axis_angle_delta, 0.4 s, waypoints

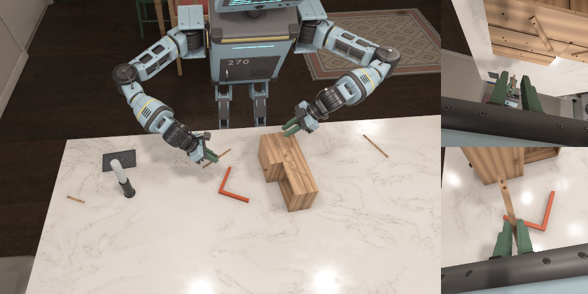R 520 -188 146, 2 66 -75, 100 5 8, 10. L 476 96 234, 2 -67 -74, 100 6 -3, 22. Base. Camera 1225 -214 1166, -60 4 -80, 8 100 -1

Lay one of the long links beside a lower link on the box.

right position: -3.4 7.3 6.0; rotation: 0.72 -0.55 0.41 32.1; gripper: 0.7
left position: -1.6 -0.9 2.0; rotation: -0.66 -0.61 -0.44 33.8; gripper: 2.3
